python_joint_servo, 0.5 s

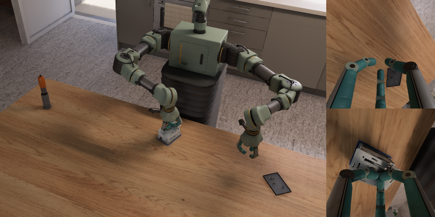R joints 94 11 -104 91 -98 94 66, 419 16 67, -28 3 -96, -91 31 28, 2, tips 0 -14 132, 5 3 132, -6 3 132. L joints 90 58 -90 88 -133 126 147, 476 417 104, -19 7 -98, -93 30 20, 24, tips 0 20 147, 17 -10 146, -18 -10 146. Torso joints 276. Base. Camera 1618 416 1158, -74 -28 -61, -38 92 4
right.servo_j([1.637, 0.186, -1.813, 1.592, -1.707, 1.638, 1.157])
right.gripper.move(0.002)
right.move_thumb(0.000, -0.014, 0.132)
right.move_index(0.005, 0.003, 0.132)
right.move_middle(-0.006, 0.003, 0.132)
left.servo_j([1.564, 1.011, -1.567, 1.528, -2.324, 2.201, 2.566])
left.gripper.move(0.024)
left.move_thumb(0.000, 0.020, 0.147)
left.move_index(0.017, -0.010, 0.146)
left.move_middle(-0.018, -0.010, 0.146)
torso.move(0.276)
base.move(0.000, 0.000, 0.000)

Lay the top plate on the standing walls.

right.servo_j([1.631, 0.185, -1.815, 1.595, -1.712, 1.632, 1.164])
right.gripper.move(0.000)
right.move_thumb(0.000, -0.008, 0.128)
right.move_index(-0.005, -0.003, 0.124)
right.move_middle(0.004, -0.003, 0.124)
left.gripper.move(0.025)
